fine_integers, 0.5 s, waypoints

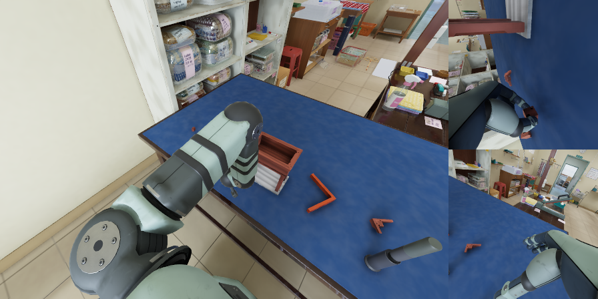R 522 -505 1083, 0 50 -87, 100 0 0, 81, tips 13 -10 103, 18 89 104, 3 89 105, -11 90 102. L 463 373 788, -12 68 -72, -99 -15 3, 6, tips 13 -26 104, 13 -52 105, 6 -37 53, -9 -36 48. Base. Head 39 48. Camera 116 48 1443, 52 43 -74, 63 -77 0
52194,-50530,108331,-19287,-19238,-5149,8060,1254,-1027,10332,1775,8899,10427,331,8948,10526,-1055,8990,10218,46280,37319,78756,-19217,16788,8008,603,1260,-2613,10405,1293,-5220,10476,555,-3731,5320,-877,-3628,4752,0,0,0,6867,8373

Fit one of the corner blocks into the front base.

52190,-50509,108332,-19288,-19241,-5148,8060,1252,-1025,10332,1776,8897,10428,329,8946,10527,-1056,8988,10219,46258,37291,77534,-18693,16745,7860,0,1365,-3115,10318,1383,-4778,10393,554,-3727,5393,-875,-3634,4718,-2,-10,1,6859,8373
